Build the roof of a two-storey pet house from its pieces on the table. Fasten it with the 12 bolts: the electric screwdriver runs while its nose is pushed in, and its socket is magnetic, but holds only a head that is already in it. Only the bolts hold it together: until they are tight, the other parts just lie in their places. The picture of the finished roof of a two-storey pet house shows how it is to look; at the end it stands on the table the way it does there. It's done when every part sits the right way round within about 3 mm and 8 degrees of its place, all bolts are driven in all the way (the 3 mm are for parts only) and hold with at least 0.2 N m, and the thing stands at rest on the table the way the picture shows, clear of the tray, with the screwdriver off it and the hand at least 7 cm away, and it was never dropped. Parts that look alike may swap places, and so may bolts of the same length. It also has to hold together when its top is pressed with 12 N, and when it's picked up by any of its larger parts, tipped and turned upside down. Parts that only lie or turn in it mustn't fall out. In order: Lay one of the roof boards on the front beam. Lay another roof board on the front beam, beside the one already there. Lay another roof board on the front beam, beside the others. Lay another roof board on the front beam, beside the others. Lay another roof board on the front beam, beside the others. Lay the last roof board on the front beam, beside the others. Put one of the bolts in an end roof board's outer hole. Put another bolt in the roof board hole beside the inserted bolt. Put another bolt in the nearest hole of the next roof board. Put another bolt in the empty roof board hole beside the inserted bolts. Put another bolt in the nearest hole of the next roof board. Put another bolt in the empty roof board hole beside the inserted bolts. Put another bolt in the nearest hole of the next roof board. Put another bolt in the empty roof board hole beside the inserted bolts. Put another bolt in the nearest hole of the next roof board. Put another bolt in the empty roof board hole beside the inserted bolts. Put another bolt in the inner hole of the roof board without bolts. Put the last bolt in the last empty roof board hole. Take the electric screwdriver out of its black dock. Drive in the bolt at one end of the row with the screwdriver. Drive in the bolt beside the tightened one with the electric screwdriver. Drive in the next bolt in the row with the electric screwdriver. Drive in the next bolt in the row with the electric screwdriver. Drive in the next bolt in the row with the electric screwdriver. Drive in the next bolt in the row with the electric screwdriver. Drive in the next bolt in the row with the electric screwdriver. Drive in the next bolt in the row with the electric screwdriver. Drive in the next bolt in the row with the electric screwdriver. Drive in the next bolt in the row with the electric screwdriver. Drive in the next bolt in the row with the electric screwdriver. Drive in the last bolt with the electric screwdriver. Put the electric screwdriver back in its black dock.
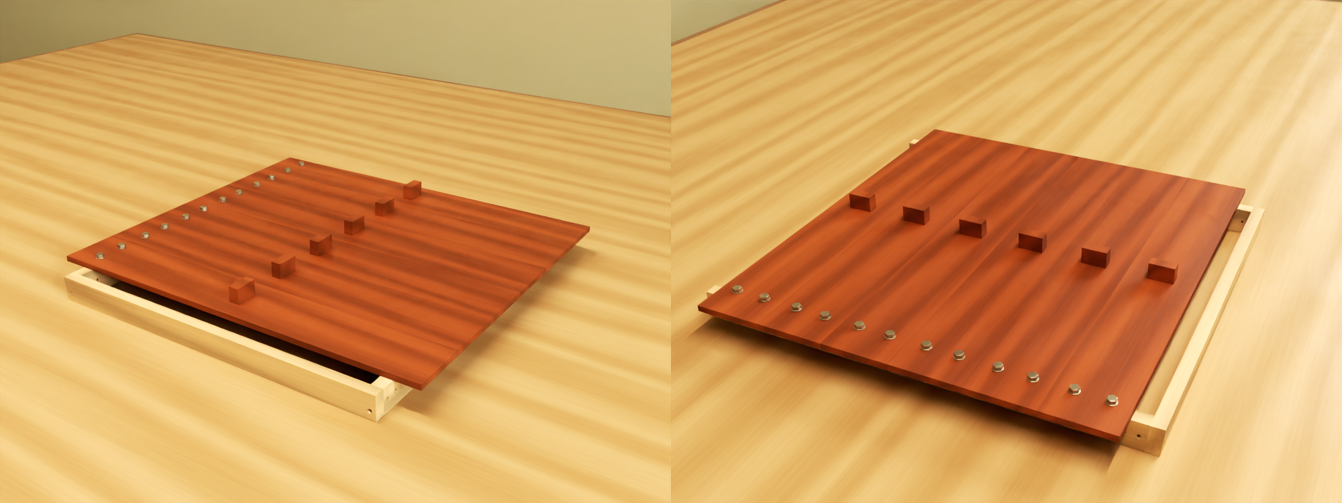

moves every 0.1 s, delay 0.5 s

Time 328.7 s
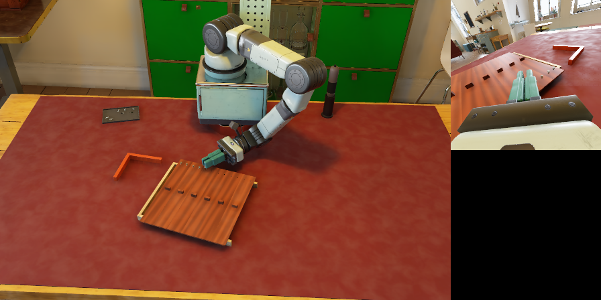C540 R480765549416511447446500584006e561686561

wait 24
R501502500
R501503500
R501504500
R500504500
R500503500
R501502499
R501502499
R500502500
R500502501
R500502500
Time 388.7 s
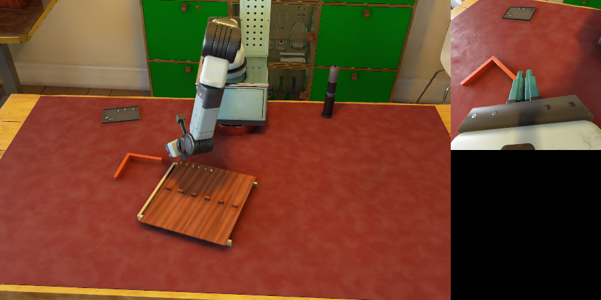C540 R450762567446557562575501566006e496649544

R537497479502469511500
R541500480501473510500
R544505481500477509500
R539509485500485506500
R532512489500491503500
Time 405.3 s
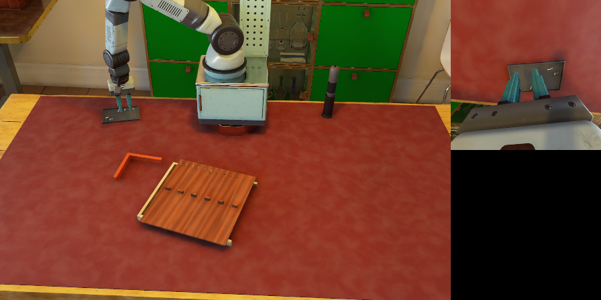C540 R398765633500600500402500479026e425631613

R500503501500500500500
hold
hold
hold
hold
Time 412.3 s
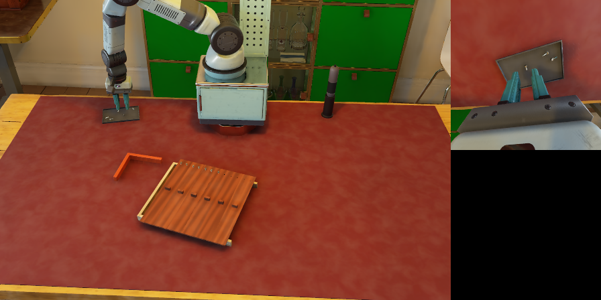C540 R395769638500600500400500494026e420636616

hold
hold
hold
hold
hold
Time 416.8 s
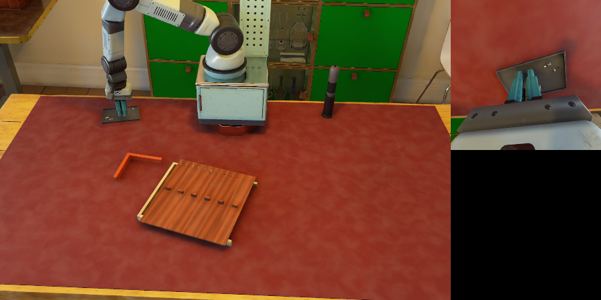C540 R395774634500600500400500495010e419639615

R499502500
hold
R500500500
R500500500500500500490
hold
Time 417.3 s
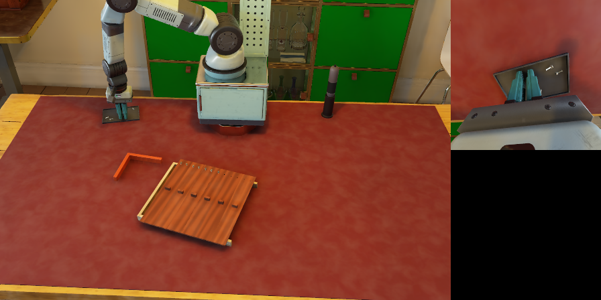C540 R395778634500600500400500494010e417642617

hold
hold
hold
hold
hold
hold
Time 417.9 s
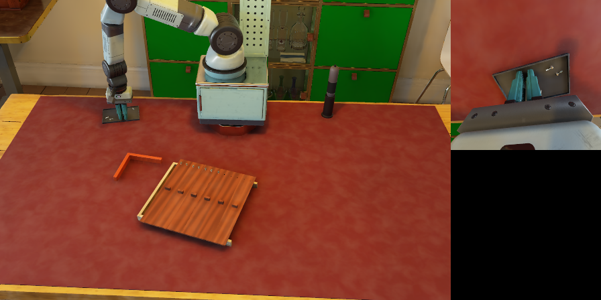C540 R395778634500600500400500494007e417642617

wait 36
R500498500
R501490498
R504482492500498500500
R509480478499493500500
R513482466496486499500
R517487459494477498500
R519492459492471497500
R518495462491468496500
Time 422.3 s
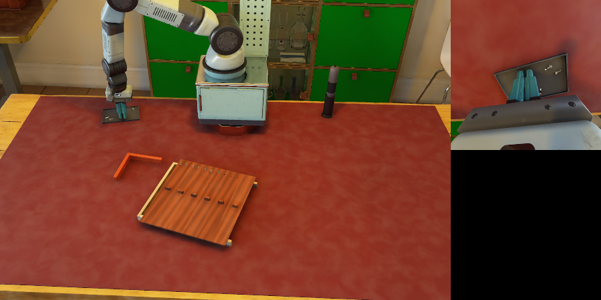C540 R395775633500600499400500494006e418641617

R517497467491467495500
R517499471492467494500
R518499472493466493500
R518498474494466493500
R519497476495466492500
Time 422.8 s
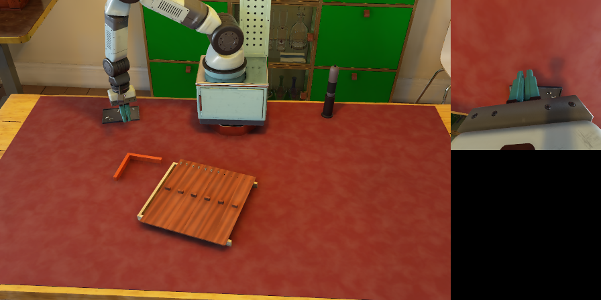C540 R403768615505599491409501457006e424632612

R520498477496467491500
R520498477497468491500
R521498478498467490500
R521498481499467490500
R521498482501467491500
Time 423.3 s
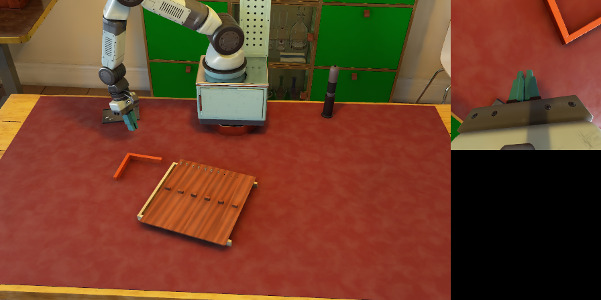C540 R413767599524596487451500413006e425633607

R521497481502466491500
R521497481503466491500
R521497482504467491500
R520497484505468492500
R520497483506467493500
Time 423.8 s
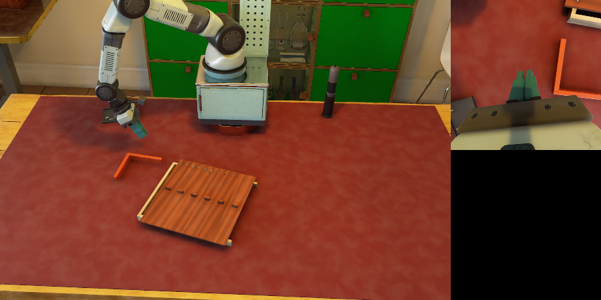C540 R424766588544590505511500401006e427637594

R520497485507467494500
R520497486508466494500
R519497487509467495500
R520497487509467496500
R519497486509467498500
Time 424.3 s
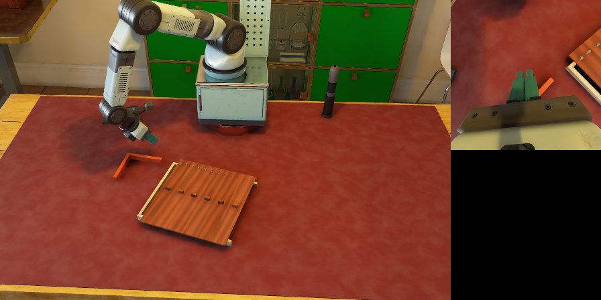C540 R434764579545582536562500422006e436641575

R519498485509466499500
R519498484509466500500
R519497485510467501500
R520497485510467502500
R520497485509467503500
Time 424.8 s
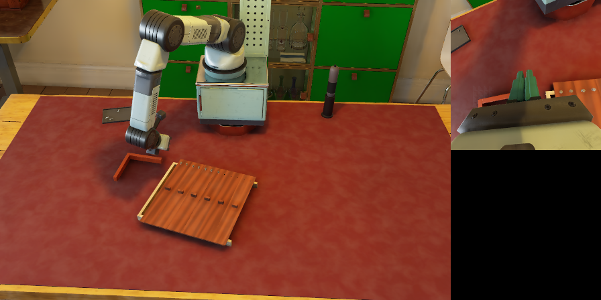C540 R446763571516570570597500478006e454646557

R521497485508466505500
R521497486508466506500
R522497485507467506500e557508498
R522497484506467507500
R524497483505467508500
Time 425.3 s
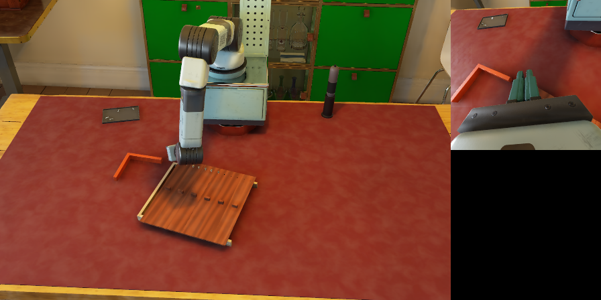C540 R457761564468556576592500539006e480651545

R525497483504467508500
R528498482503467509500
R532499482502468509500
R538500482501470508500
R541503483500474507500e544516521
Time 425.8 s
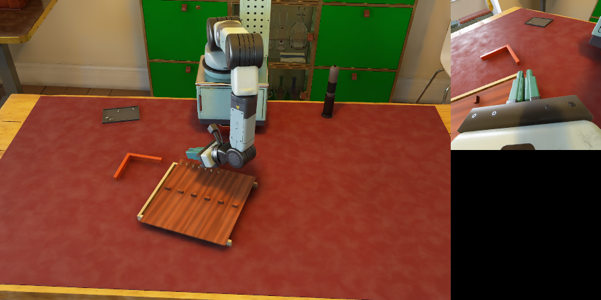C540 R468760556422541547552500585006e512655542

R535508487500483505500
R527513492500490503500
R516514496
R506512499500498501500
R501507500
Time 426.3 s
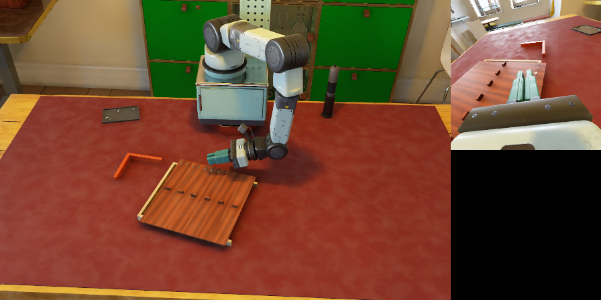C540 R486759547403526496496500600006e543662552

hold
hold
hold
hold
hold
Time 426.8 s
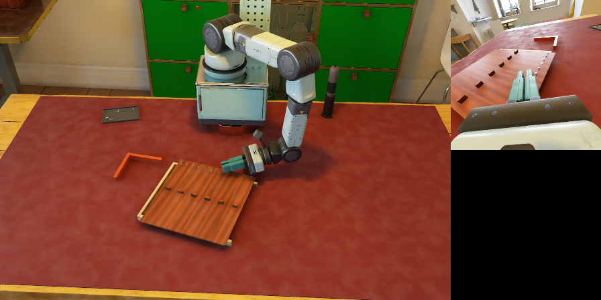C540 R496765544404521483482500598006e553671556

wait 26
R500502500
R501504500
R501505500
R500504500
R499503500
R499502500
R500502500
R501502500
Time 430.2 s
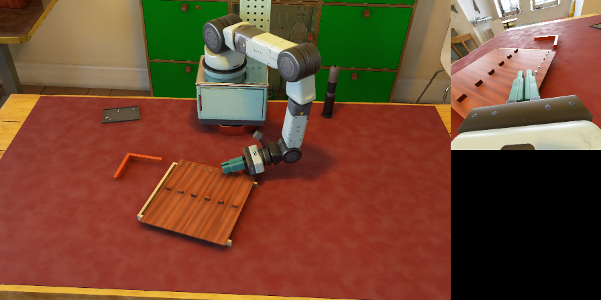C540 R496766544404521483482500598006e553672556

R501502500
R500503500500500499500
R500502500
hold
hold
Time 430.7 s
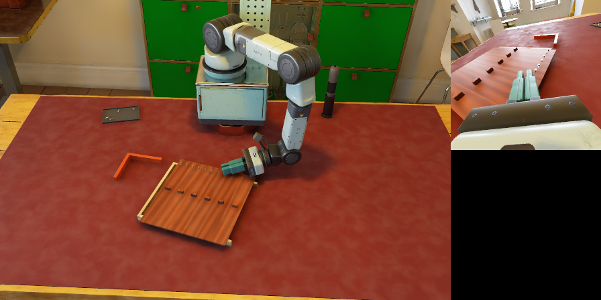C540 R496768544404521483482500598006e554674556

hold
hold
hold
hold
hold
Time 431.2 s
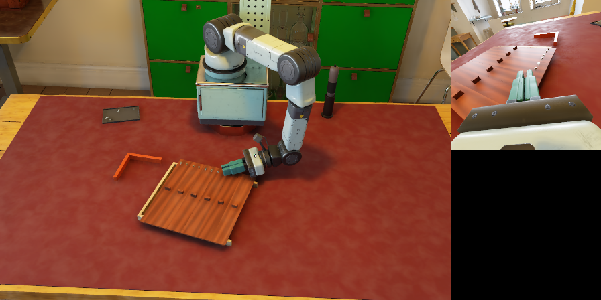C540 R496769544404522483483500598006e554674556

hold
hold
hold
hold
hold
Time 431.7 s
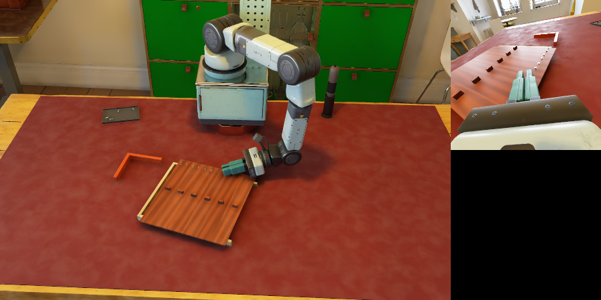C540 R496769544404522483483500598006e554674556

hold
hold
hold
hold
hold
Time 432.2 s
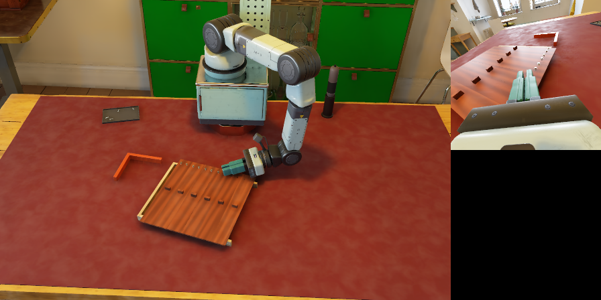C540 R496769544404522483483500598006e554674556

hold
hold
hold
hold
hold
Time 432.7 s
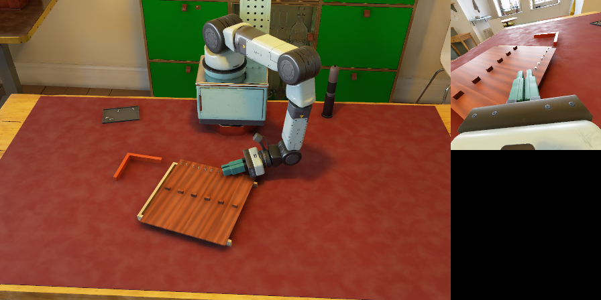C540 R496769544404522483483500598006e554674556

hold
hold
hold
hold
hold
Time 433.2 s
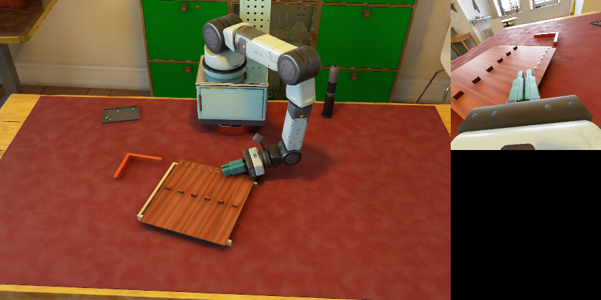C540 R496769544404522483483500598006e554674556

hold
hold
hold
hold
hold
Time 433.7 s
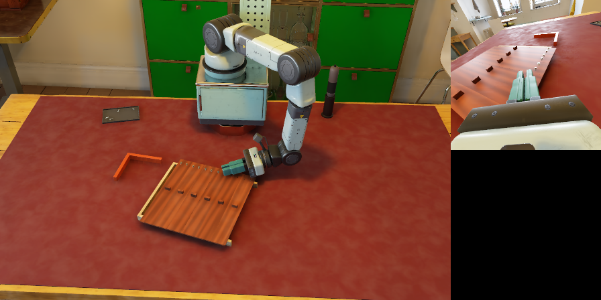C540 R496769544404522483483500598006e554674556

hold
hold
hold
hold
hold
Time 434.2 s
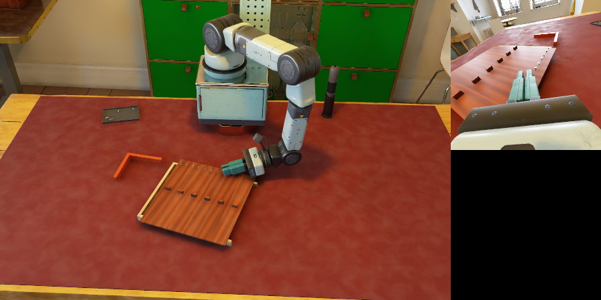C540 R496769544404522483483500598006e554674556

hold
hold
hold
hold
hold
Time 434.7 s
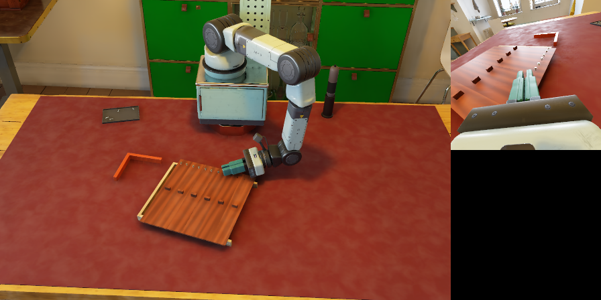C540 R496769544404522483483500598006e554674556

hold
hold
hold
hold
hold
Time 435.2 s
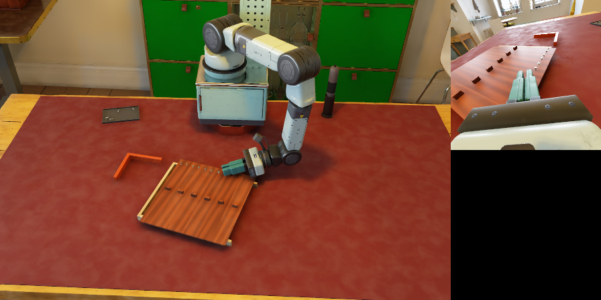C540 R496769544404522483483500598006e554674556

hold
hold
hold
hold
hold
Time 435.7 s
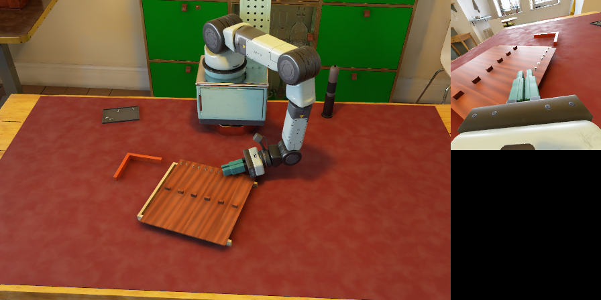C540 R496769544404522483483500598006e554674556

hold
hold
hold
hold
hold
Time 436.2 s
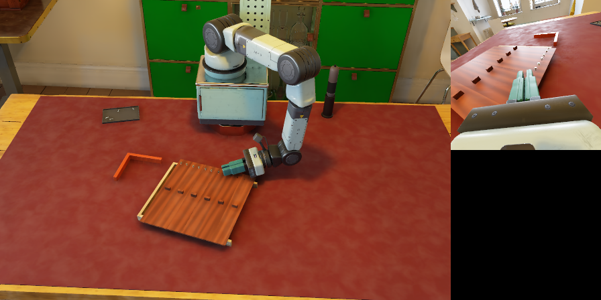C540 R496769544404522483483500598006e554674556

hold
hold
hold
hold
hold
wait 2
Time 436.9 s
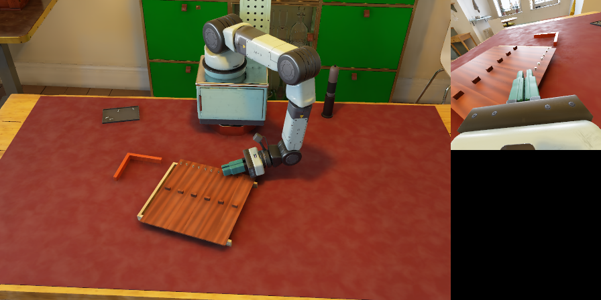C540 R496769544404522483483500598006e554674556

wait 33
R500501500
R500502500
hold
R500501500500500500514
R500500500500500500506
hold
hold
R499497500500500500514
R498489500
R493483503500502500500
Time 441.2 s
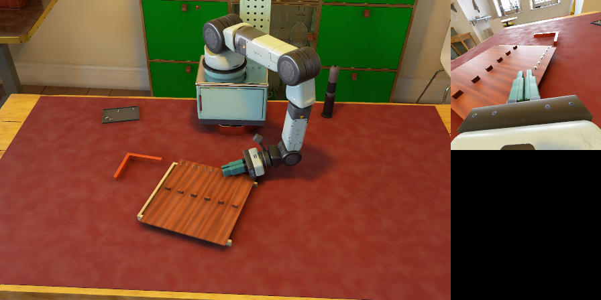C540 R496769544404522483483500598006e554675556

R480482508500506499500
R467485515500513497500
R459490521500521494500
R459494524500528493500
R463497525499532492500
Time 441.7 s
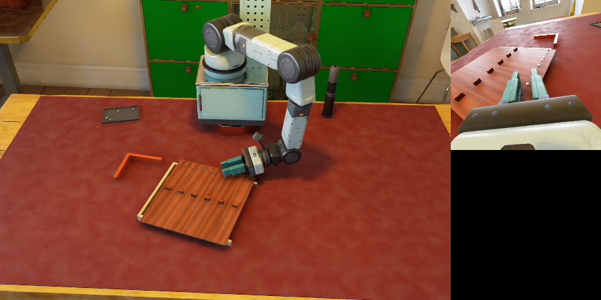C540 R495767544404522483482500598025e553673556

R470499523498533492500
R473501521497533492500
R476501520496532493500
R476501520495533493500
R478501519494533494500
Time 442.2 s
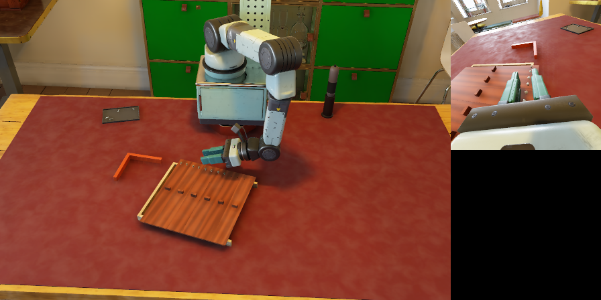C540 R477760553406530517517500598026e538662549

R477502520493533494500
R478502520493532495500e437490508
R479502520492532496500
R480502521492533498500
R481502520492533499500
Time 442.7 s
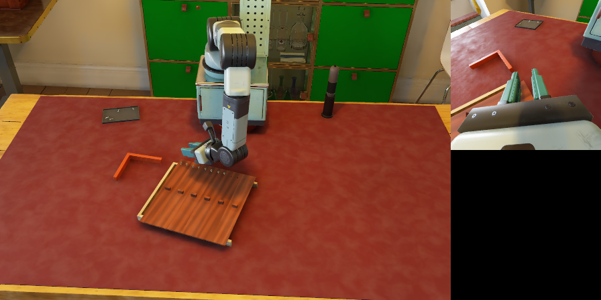C540 R464760563432543559566500575026e507655542

R481502520492533499500
R482503520491532500500
R482502521491533501500
R483501520492533502500
R482501520492533503500
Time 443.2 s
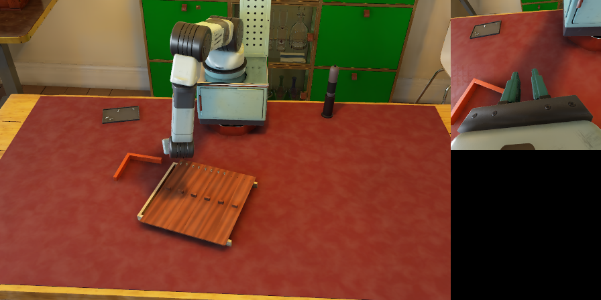C540 R453761573480557580597500524026e475650546

R481501520492533504500
R481501521493533505500
R482501521494533506500
R483501520495532507500
R482501522496533507500
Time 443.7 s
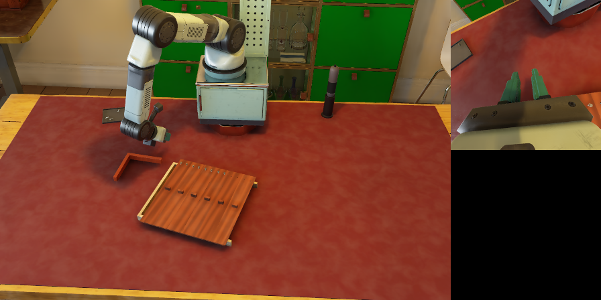C540 R443762584526569568593500464026e449645561

R482501522496533508500
R481501523497533508500
R481501524498533508500
R482501524499533509500
R483501525501533509500
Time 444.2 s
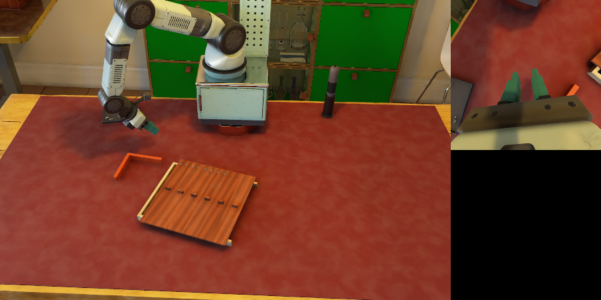C540 R432763596551580530550501413026e431640583

R483501526502532508500
R483501527502532508500
R484501527503532508500
R483501530505533508500
R483502534505532507500
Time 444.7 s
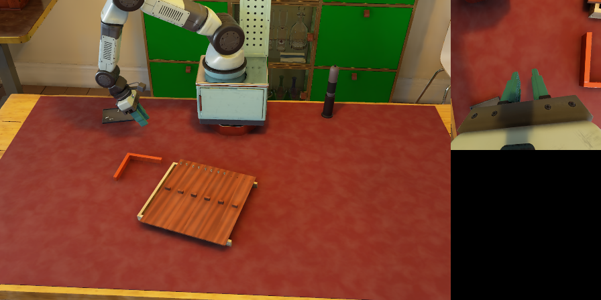C540 R423764607547588499497500400026e424636605

R483504538505531506500
R484505541506528505500
R486507539505523503500
R489510534503515502500
R492513525502508501500
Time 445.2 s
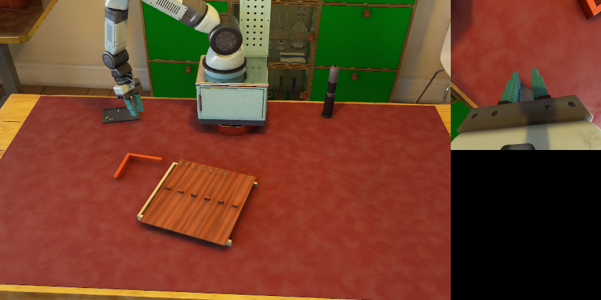C540 R412764624524595480436500423026e423632622

R496514515
R498512506
hold
hold
hold
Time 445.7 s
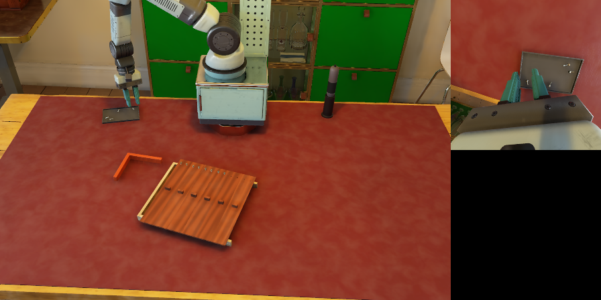C540 R405768644510598481410500456026e421634635

hold
hold
hold
hold
hold
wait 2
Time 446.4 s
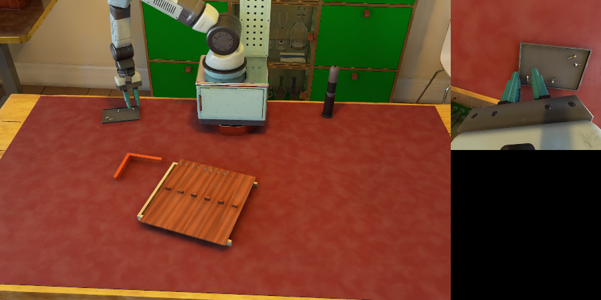C540 R404772646509598481410500457026e419638638

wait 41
R500500500500500500484
R500501500
R500503500
R500505499
R501506499
R501507500
R500508500
R500507500
R500506500
R500504500
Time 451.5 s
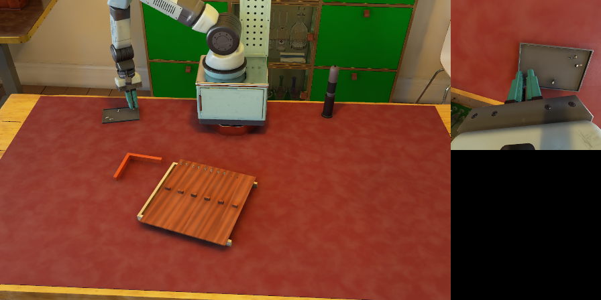C540 R404773646509598481410500457010e419639639

R500503500
hold
hold
R500500500501500501490
hold
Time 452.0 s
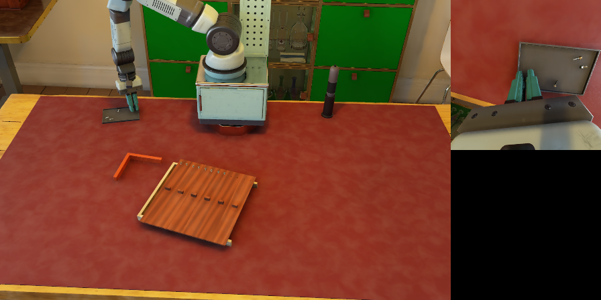C540 R404777646509598481410500457010e417642640

R500501500500500500500
hold
hold
hold
hold
hold
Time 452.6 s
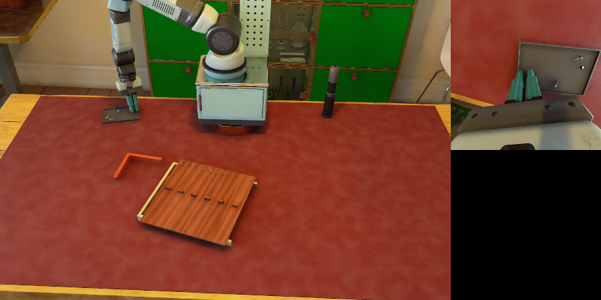C540 R404777646509598482410500457007e417642640

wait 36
R500495499
R500487497
R501482487499497500500
R503481472498494499500
R505484459497488498500
R507488451496481497500
R510491450494474495500
R512494455494470493500
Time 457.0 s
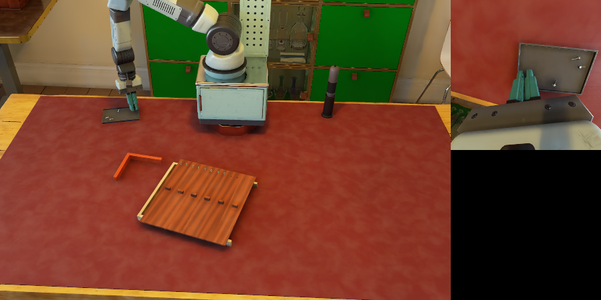C540 R404775645509598482410500457006e418640639

R511495459494468492500
R511494462494467492500
R511494464495467492500
R512495465496468491500
R514495466498468490500
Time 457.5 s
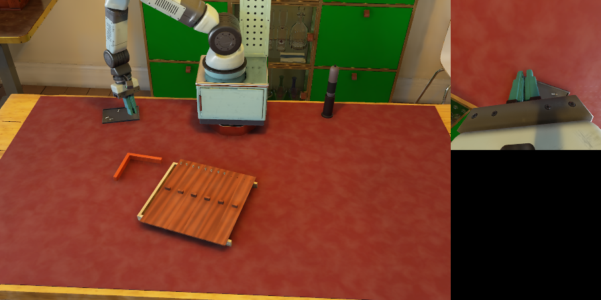C540 R407767624519596479425500433006e421634624

R515495468499467490500
R517495469500468491500
R519494468501468490500
R519494469503467491500e514510462
R520494471504467491500
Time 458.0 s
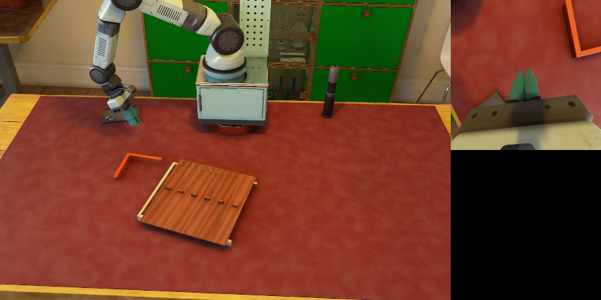C540 R414764604543590489476500403006e422637607

R520494474505468492500
R521494473505467492500
R522495475506467493500
R522495477507468494500
R524495478508468495500
